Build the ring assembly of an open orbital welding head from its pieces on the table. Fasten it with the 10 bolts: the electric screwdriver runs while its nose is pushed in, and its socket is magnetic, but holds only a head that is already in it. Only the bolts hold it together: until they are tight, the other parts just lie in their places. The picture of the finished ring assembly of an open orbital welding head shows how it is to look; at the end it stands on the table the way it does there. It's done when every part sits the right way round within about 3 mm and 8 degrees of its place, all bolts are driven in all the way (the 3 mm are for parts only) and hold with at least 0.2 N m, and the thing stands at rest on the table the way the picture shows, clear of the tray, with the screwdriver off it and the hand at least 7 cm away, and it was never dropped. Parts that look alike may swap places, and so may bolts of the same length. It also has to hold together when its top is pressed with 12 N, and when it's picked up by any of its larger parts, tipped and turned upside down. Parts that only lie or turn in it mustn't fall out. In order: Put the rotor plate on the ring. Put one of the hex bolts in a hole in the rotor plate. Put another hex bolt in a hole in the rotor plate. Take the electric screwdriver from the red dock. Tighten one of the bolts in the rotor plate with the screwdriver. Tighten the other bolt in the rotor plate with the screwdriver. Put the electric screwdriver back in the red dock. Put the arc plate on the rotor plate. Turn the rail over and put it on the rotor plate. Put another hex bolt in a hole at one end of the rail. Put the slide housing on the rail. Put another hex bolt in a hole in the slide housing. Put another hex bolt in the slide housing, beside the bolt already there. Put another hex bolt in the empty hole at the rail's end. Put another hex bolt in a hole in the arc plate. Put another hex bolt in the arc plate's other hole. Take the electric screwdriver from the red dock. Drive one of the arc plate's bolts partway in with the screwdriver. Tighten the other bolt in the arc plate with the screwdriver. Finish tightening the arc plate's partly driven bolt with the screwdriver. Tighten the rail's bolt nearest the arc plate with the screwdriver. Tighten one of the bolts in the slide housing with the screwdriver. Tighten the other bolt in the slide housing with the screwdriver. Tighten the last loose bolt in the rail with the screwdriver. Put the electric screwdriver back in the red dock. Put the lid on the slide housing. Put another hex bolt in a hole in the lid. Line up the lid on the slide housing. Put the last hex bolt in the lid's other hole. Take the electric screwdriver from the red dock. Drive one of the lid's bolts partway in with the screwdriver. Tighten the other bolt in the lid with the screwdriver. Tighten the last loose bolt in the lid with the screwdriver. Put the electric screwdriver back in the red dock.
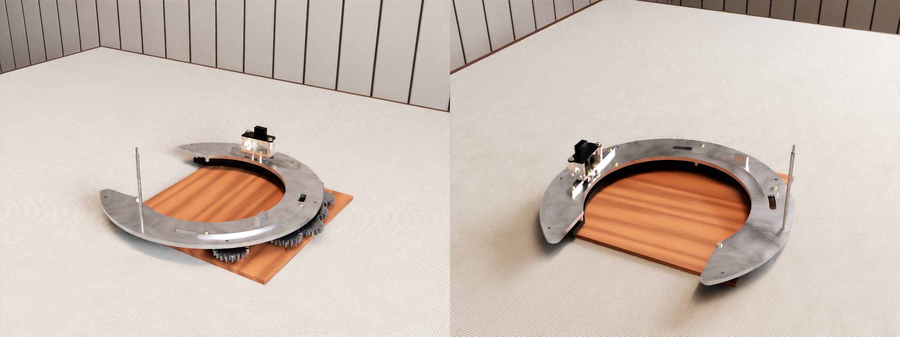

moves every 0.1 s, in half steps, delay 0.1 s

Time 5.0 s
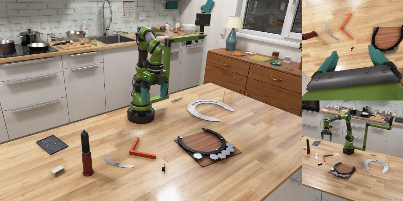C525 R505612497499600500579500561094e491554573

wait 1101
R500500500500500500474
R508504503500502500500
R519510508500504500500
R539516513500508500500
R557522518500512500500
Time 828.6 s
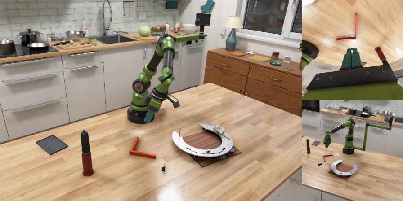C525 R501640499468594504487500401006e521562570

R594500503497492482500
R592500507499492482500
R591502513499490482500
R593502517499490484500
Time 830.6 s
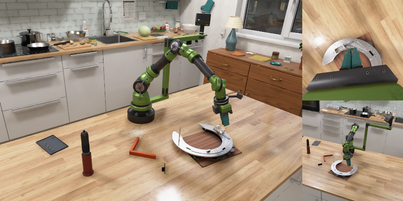C525 R599656521533594508523500403006e537571574

R516558501505494486500
R510548503503496490500
R504534502
R500524500
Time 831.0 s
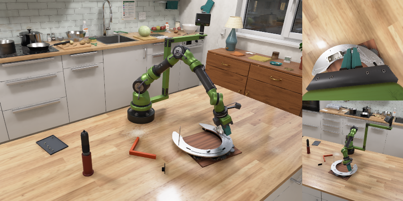C525 R603669522543590513529500404006e540576568

R498514500
hold
hold
R500500500
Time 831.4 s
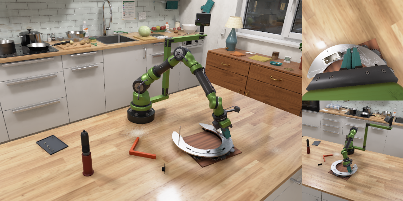C525 R603672522543589513529500404006e541578567

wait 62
R500502500
R500504498
R500506498
R500504500
R500504500
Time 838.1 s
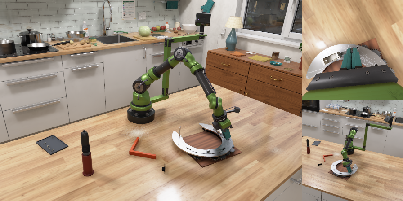C525 R603673522543589513529500404006e541578567

hold
hold
hold
hold
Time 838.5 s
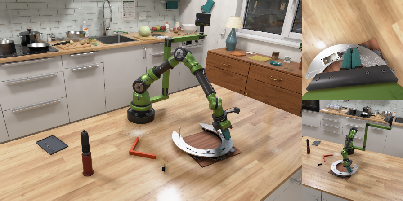C525 R603674522543589513529500404006e542578567

R498502500
hold
R498502498
hold
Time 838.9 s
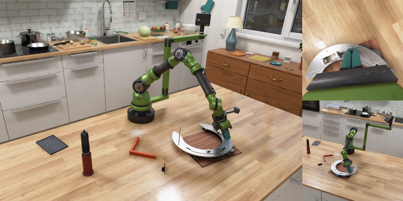C525 R603674522543589513529500404006e542578567

R500500498
R502500498498500500500
hold
R500500500
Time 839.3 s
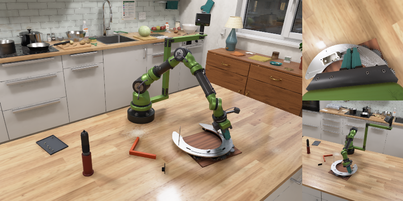C525 R603674522543589513529500404006e542578567

hold
hold
R500500500
hold
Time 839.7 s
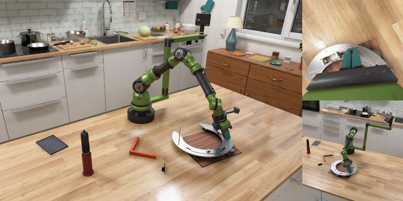C525 R603674522543589513529500404006e542578567

hold
hold
hold
hold
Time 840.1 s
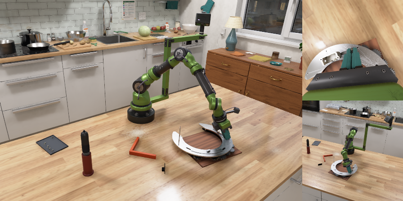C525 R603674522543589513529500404006e542578567

hold
hold
hold
hold
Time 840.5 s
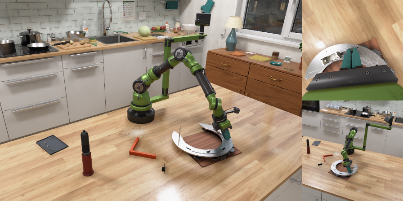C525 R603674522543589513529500404006e542578567

hold
hold
hold
hold
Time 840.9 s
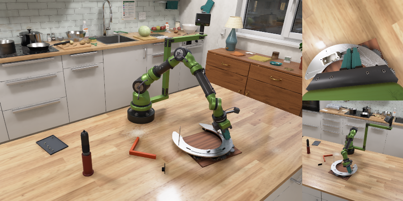C525 R603674522543589513529500404006e542578567

hold
hold
hold
hold
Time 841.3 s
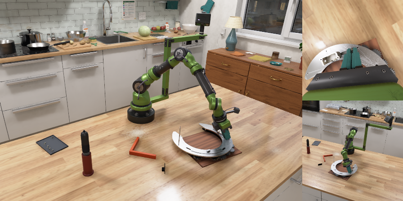C525 R603674522543589513529500404006e542578567

hold
hold
hold
hold
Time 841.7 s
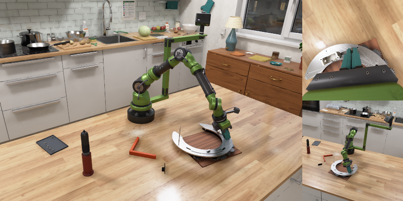C525 R603674522543589513529500404006e542578567

hold
hold
hold
hold
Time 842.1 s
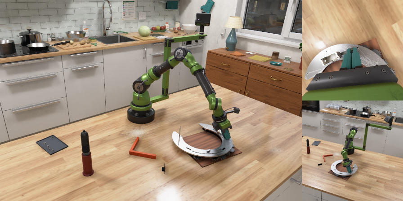C525 R603674522543589513529500404006e542578567

hold
hold
hold
hold
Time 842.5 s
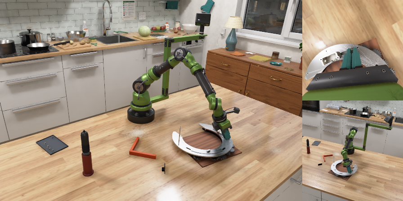C525 R603674522543589513529500404006e542578567

hold
hold
hold
hold
